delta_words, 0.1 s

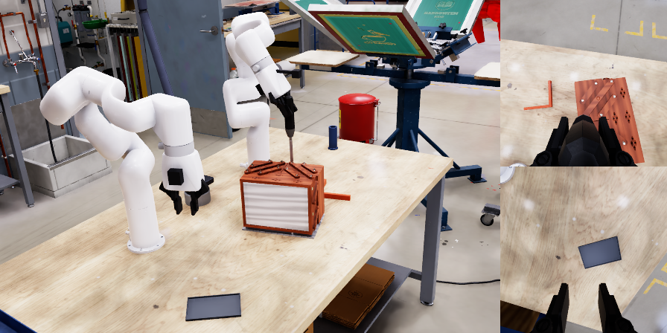R -209 617 1229, 0 100 0, 97 0 -23, 34. L 91 507 1675, 46 86 -22, -46 1 -89, 34. Camera 907, -3 39 92, 100 7 0

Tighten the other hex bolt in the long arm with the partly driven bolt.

L left 1 near 1 tipleft 1 close 34
